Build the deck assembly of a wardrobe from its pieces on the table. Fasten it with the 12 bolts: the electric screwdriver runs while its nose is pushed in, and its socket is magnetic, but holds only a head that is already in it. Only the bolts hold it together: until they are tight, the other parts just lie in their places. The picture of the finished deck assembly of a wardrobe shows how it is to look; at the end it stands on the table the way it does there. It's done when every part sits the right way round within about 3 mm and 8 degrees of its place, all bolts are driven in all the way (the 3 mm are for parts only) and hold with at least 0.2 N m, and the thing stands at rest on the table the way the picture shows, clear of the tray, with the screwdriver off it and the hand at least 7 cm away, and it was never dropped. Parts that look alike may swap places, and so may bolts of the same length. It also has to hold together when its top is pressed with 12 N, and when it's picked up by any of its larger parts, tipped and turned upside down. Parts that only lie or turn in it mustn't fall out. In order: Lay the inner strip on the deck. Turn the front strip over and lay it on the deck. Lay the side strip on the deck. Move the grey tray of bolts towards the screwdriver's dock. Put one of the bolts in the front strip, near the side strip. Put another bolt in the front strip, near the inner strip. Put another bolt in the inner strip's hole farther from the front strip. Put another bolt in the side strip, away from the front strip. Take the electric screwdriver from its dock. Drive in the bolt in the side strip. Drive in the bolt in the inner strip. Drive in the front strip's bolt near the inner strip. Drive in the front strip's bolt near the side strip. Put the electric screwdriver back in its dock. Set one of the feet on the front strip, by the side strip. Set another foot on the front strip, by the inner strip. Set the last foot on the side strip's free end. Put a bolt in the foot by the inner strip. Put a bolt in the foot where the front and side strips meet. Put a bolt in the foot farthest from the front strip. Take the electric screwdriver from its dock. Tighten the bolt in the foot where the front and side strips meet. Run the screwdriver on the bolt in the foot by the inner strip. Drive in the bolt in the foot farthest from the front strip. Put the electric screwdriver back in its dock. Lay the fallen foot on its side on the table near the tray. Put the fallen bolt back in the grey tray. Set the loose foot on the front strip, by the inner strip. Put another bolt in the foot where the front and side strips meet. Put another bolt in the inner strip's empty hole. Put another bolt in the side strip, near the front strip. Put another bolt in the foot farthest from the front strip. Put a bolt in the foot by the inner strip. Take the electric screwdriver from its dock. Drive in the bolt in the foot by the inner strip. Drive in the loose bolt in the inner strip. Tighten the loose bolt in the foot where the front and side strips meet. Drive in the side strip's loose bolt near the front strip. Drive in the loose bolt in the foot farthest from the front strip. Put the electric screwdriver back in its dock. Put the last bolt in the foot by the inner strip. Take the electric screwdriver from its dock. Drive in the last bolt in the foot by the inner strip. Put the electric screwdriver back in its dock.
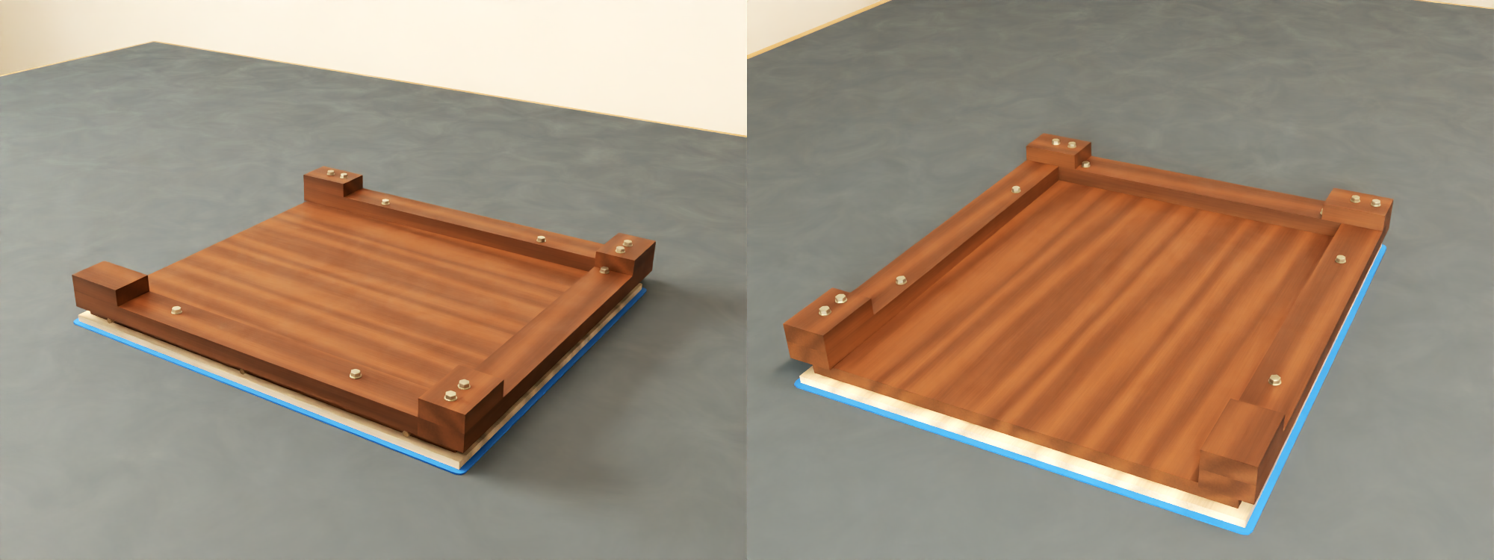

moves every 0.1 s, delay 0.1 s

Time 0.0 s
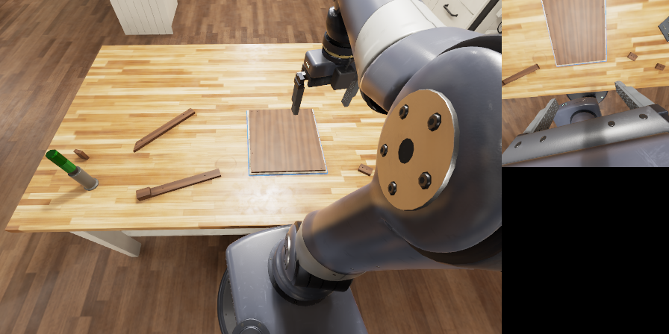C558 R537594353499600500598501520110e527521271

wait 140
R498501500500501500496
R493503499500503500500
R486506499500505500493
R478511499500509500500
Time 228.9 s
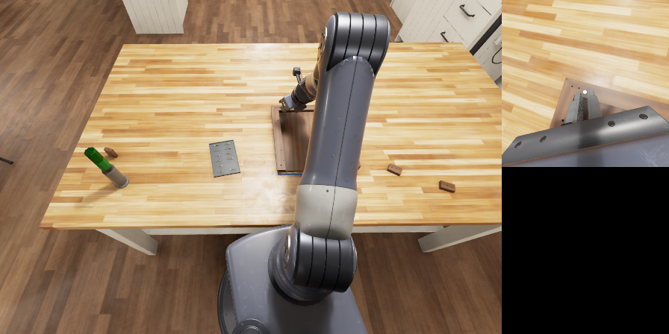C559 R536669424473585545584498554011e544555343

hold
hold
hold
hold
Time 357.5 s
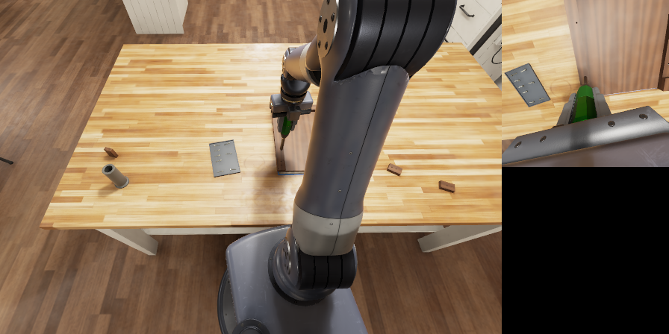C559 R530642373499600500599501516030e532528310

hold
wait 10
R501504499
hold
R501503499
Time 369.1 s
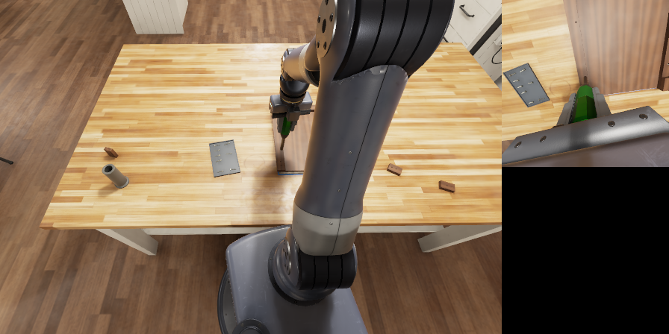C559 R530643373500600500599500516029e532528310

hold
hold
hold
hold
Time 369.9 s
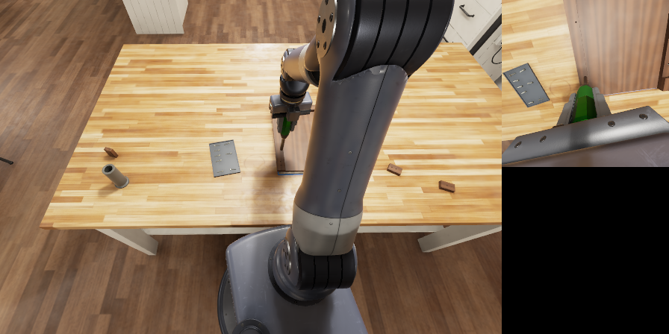C559 R530643373500600500599500516029e532528310

hold
hold
hold
hold
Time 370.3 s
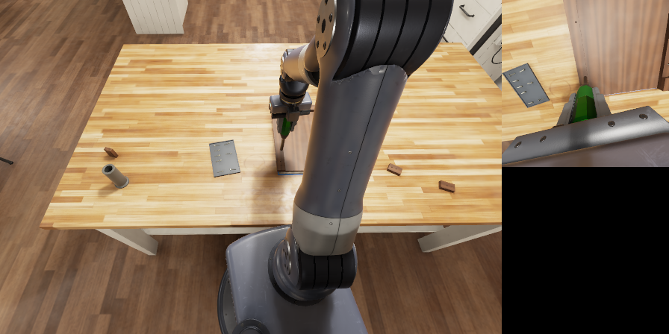C559 R530643373500600500599500516029e532528310

hold
hold
hold
hold
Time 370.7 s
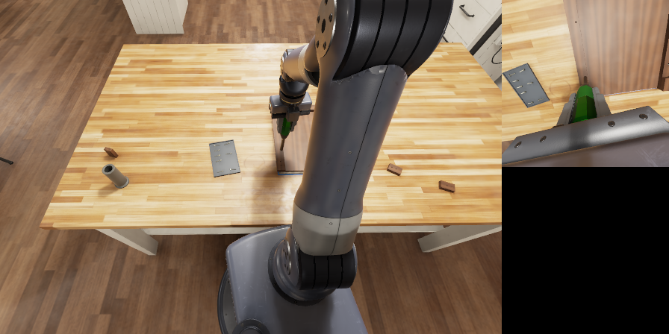C559 R530643373500600500599500516029e532528310

R501504499
hold
R501504500
hold
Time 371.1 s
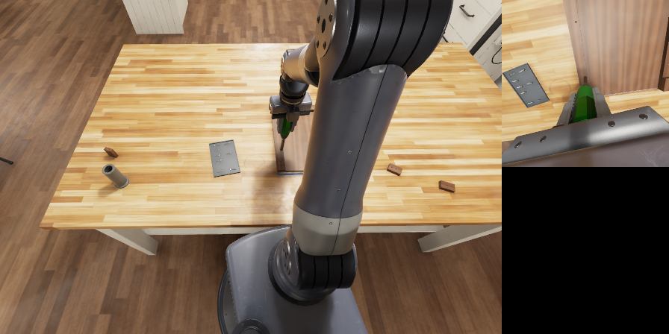C559 R530643373500600500599500516029e532529310

R500505499
hold
hold
hold
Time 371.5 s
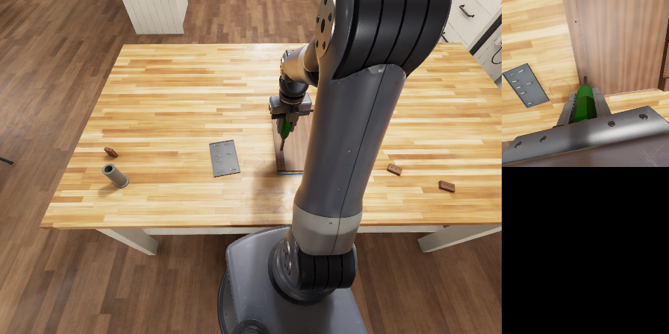C559 R530644373500600500599500516029e532529310

hold
R501505499
hold
hold
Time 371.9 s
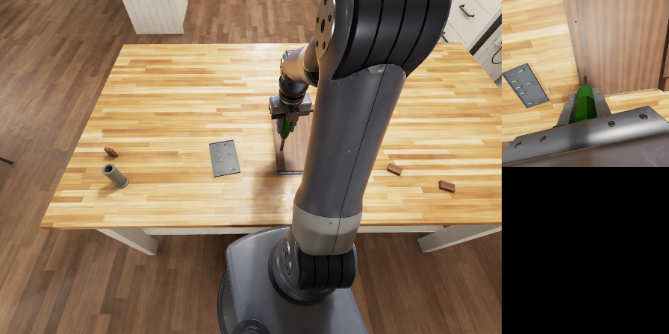C559 R530644373500600500599500516029e532529310

hold
hold
R501505500
hold
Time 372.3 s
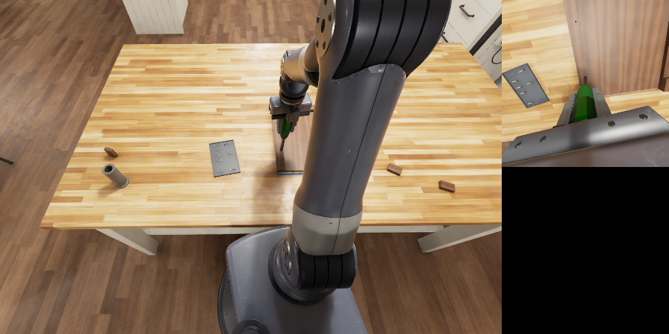C559 R530644373500600500599500516029e532529311

hold
R500505499
hold
hold
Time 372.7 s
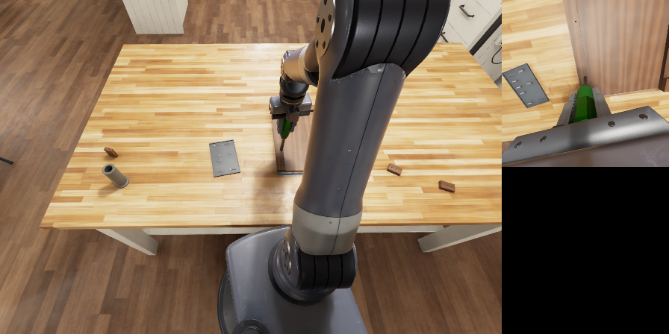C559 R530644373500600500599500516029e532529311

hold
hold
hold
hold
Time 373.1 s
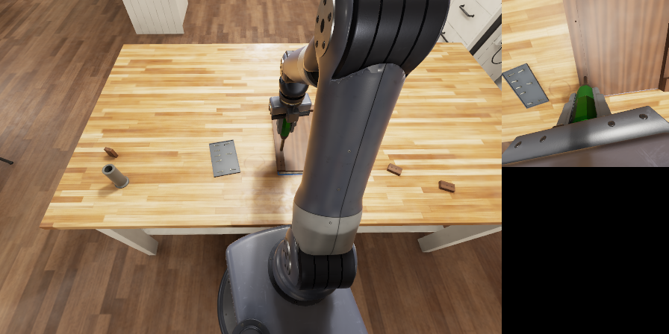C559 R530644373500600500599500516029e532529311

hold
hold
hold
hold
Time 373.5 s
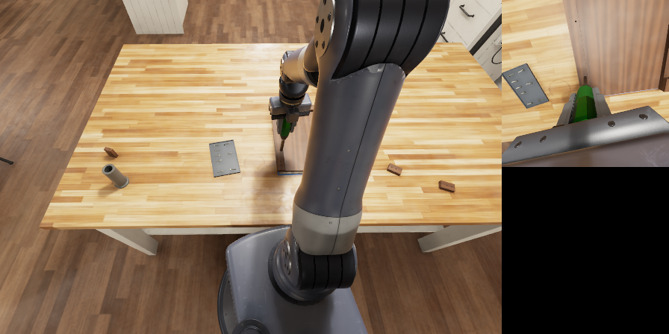C559 R530644373500600500599500516029e532529311

R501505499
hold
hold
hold
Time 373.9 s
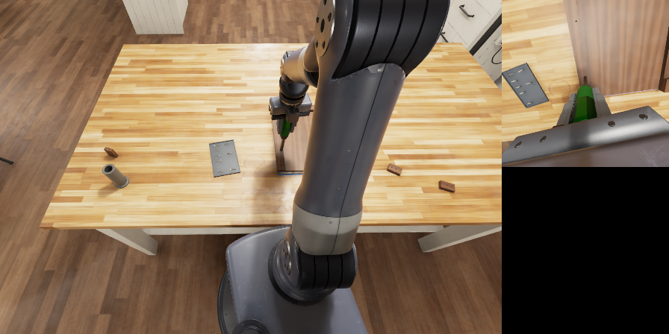C559 R530644373500600500599500517029e532529311

hold
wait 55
R501504500
R501502500
R500499500
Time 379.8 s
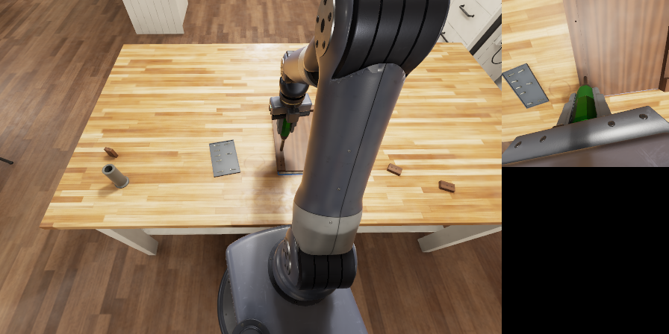C559 R530644373500600499599500516029e532529311

R500496500
R504494500
R509490500
R519487500
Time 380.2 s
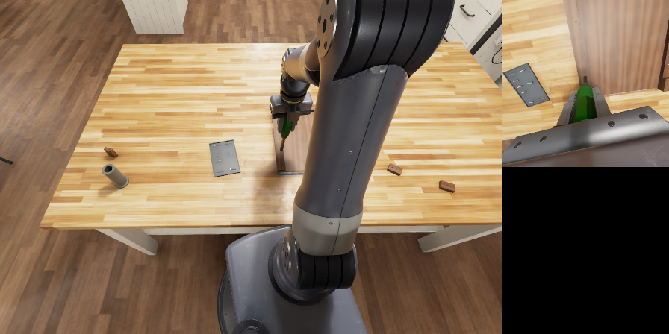C559 R531642373499600499599501516029e533528310

R527489501
R537493501
R544495500
R548496500
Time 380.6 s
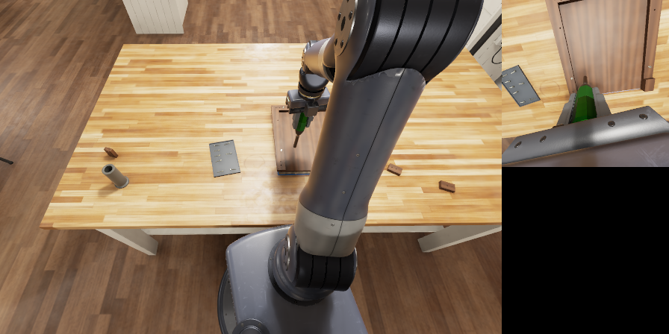C559 R544639374500600500599500516029e536528308

R548497501
R549497501
R549497500
R550497501
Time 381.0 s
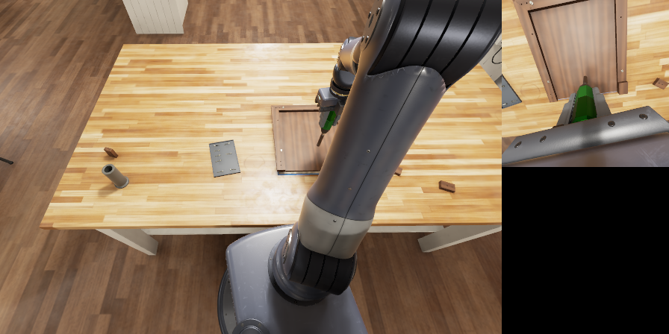C559 R565638374500600500599500516029e544529309

R548497502
R545498502
R537500499
R527502498
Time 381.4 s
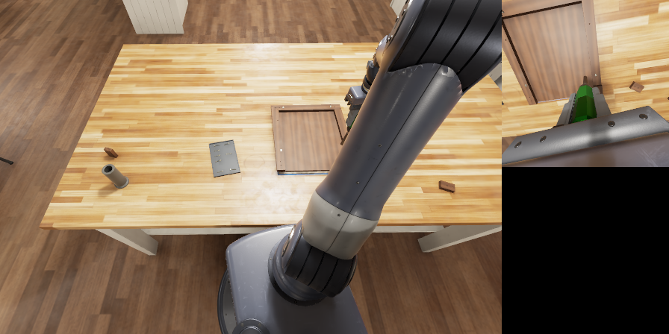C559 R585637375499600500599501516029e553532312

R517504498
R509505498
R503504499
hold
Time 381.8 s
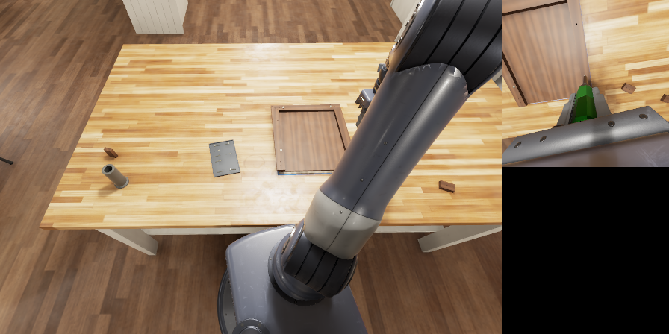C559 R592639375500600500599500516029e557534313

hold
hold
R500499499
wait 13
R499500500
R499502500
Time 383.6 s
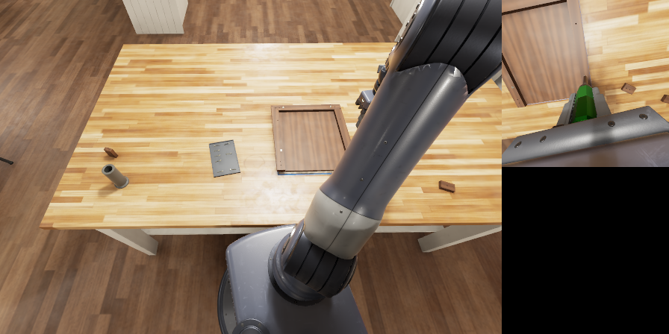C559 R592640375500600500599500516029e557534314

R499504500
R499505499
R499506499
R500506500
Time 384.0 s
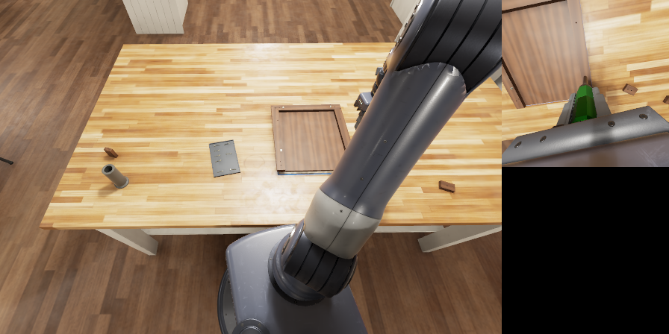C559 R592642375500600500599500516029e558534314

R500507500
hold
hold
R500503499
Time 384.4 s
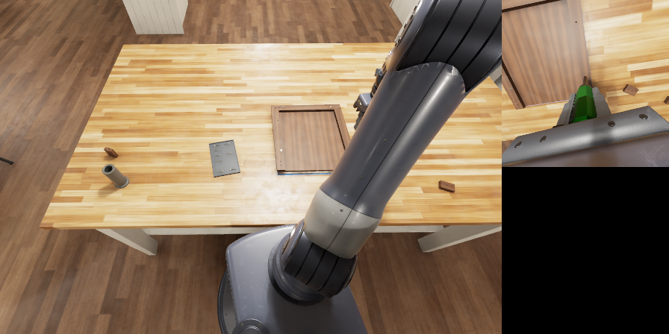C559 R592643375500600500599500516029e558535315

hold
hold
hold
hold
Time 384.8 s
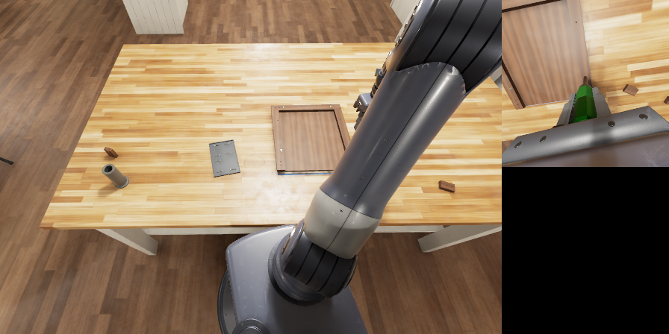C559 R592643375500600500599500516029e558535315

hold
hold
hold
R500504500
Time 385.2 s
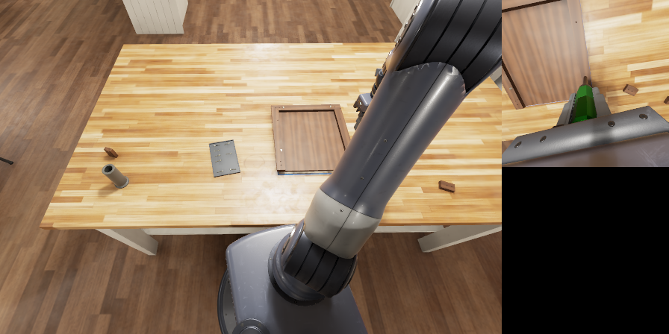C559 R592643375500600500599500516029e558535315

hold
hold
hold
hold
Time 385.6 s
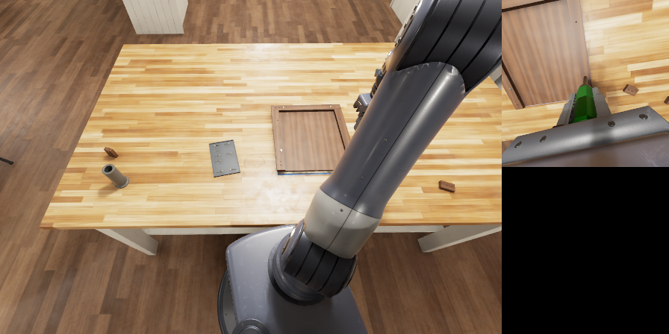C559 R592643375500600500599500516029e558535315

hold
hold
hold
hold
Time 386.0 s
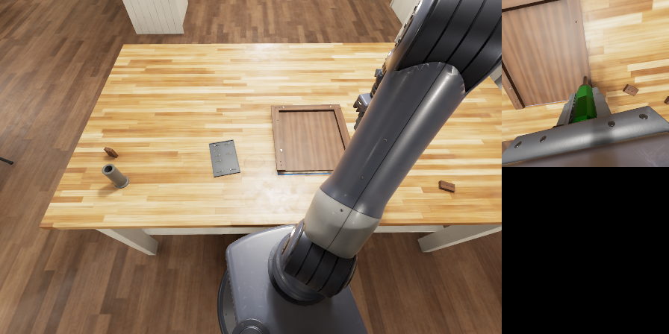C559 R592643375500600500599500516029e558535315

hold
hold
hold
hold
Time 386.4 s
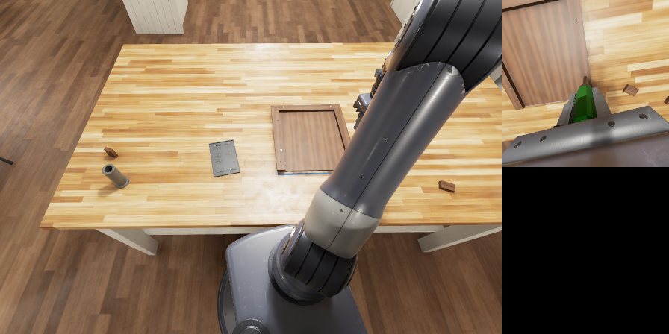C559 R592643375500600500599500516029e558535315

hold
R500503499
R500504499
hold
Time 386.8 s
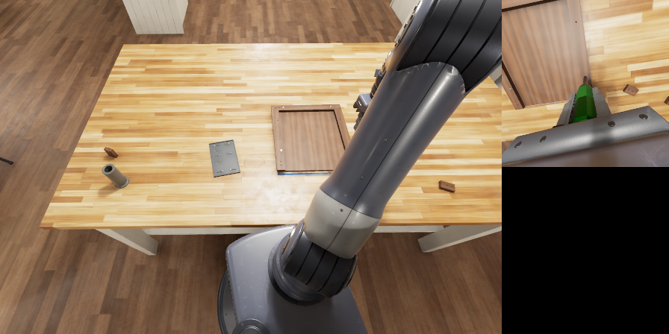C559 R592643375500600500599500516029e558535315

R500504500
R500505500
hold
hold
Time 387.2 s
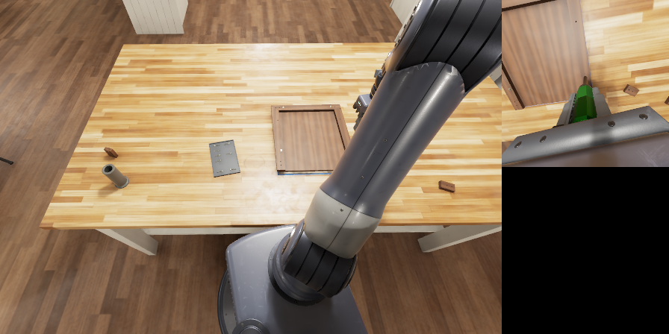C559 R592644375500600500599500516029e558535316

R500505499
hold
hold
hold
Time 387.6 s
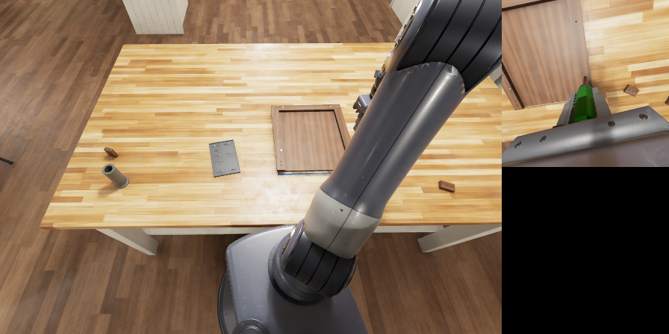C559 R592644375500600500599500516029e558535316

R500505500
hold
hold
hold
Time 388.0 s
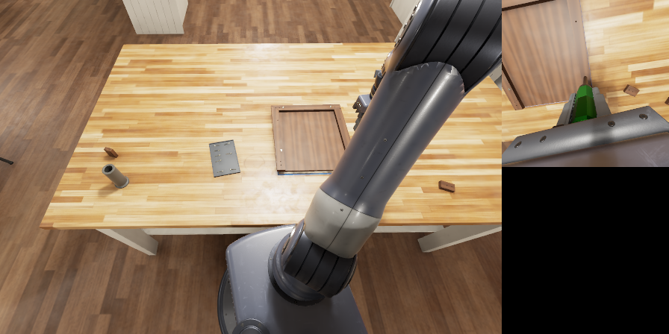C559 R592644375500600500599500516029e558535316

R500505499
hold
hold
R500505500
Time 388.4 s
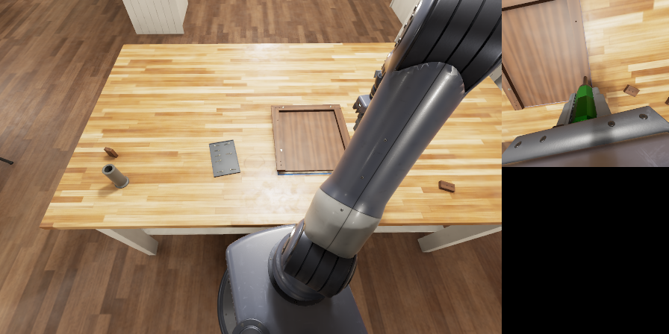C559 R592644375500600500599500516029e558535316

hold
hold
hold
hold
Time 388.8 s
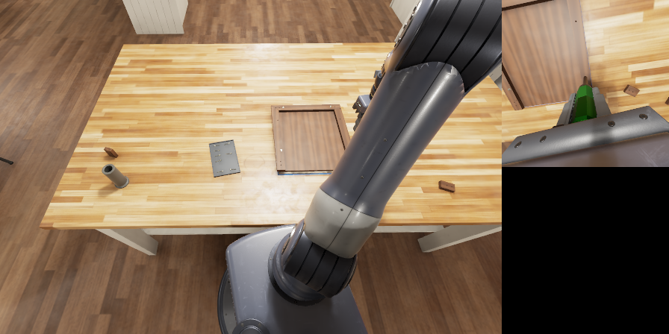C559 R592644375500600500599500516029e558535316

hold
hold
R500505499500501500500
hold
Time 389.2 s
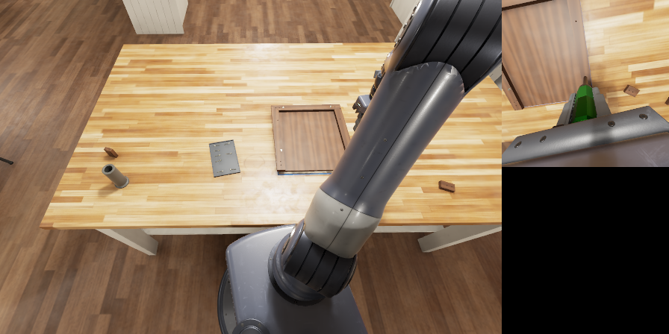C559 R592644375500600500599500516029e558535316

hold
hold
R500506500
hold
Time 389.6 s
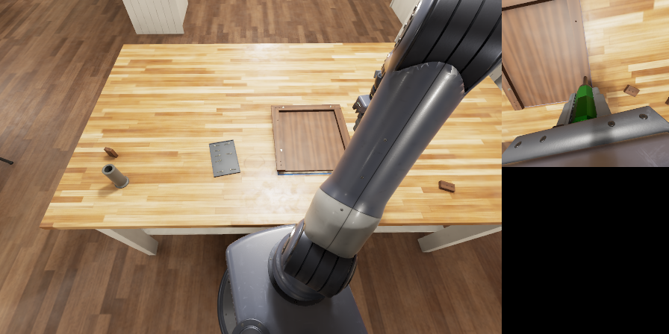C559 R592644375500600500599500516029e558535316

R500505499
hold
hold
hold
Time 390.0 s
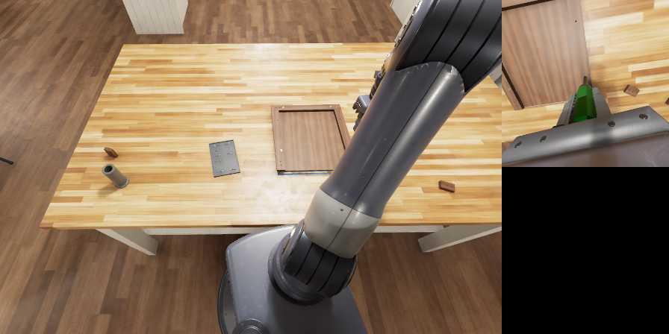C559 R592644375500600500599500516029e558535316

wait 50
R500504499
R500501499
R500497499
R500494500
R499491505
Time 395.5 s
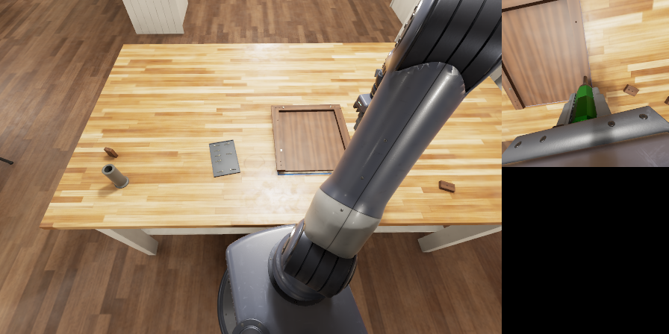C559 R592643375500600500599500516029e558535315

R498486512
R496488521
R494491530
R493494540
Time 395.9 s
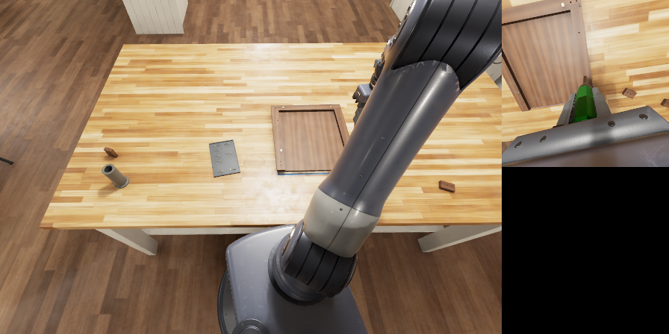C559 R591639382500600500599500516029e557536317

R492497546
R491498548
R491496550
R492495549
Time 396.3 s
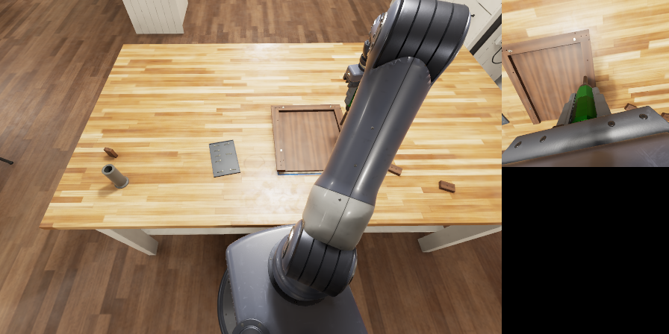C559 R587638402500600499599500516029e557544329

R494496547
R495499541
R496501533
R497503522
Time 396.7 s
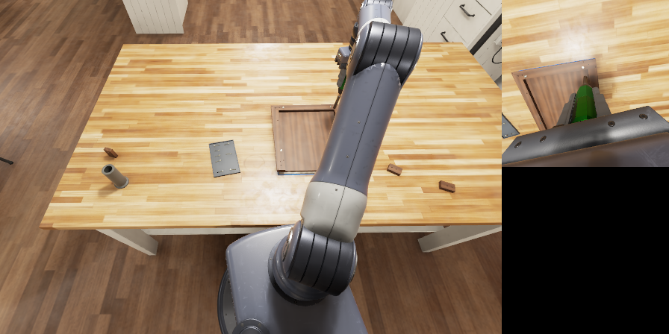C559 R584637423500600499599501517029e558562345

R498504511
R498503504
R499502501
hold
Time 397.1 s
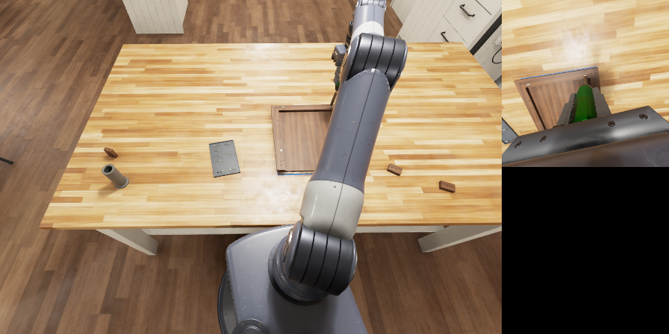C559 R583639426500600499599500517029e558566347

hold
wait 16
R500500499
R500503499
R500506498
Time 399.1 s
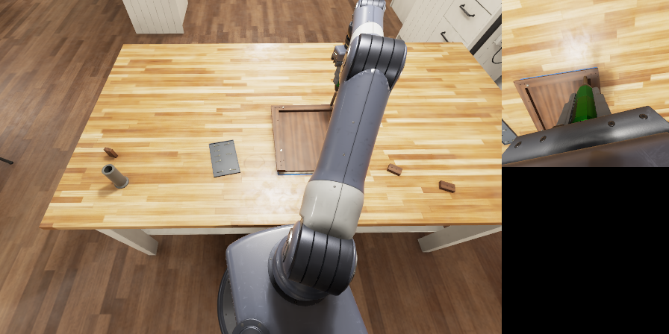C559 R583640427500600500599500517029e558567347

R500507498501501500500
R500506499
R500506499
hold
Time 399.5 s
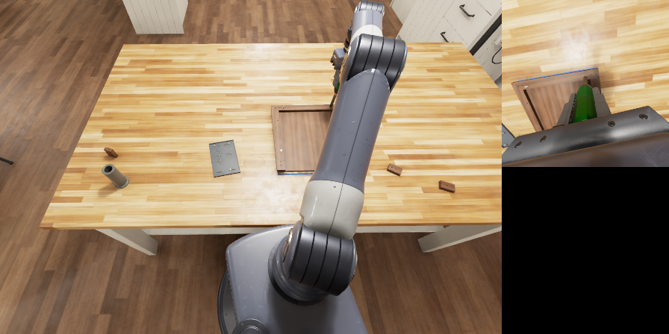C559 R584642427500600500599500516029e558567347

hold
R500505500
hold
R500504499
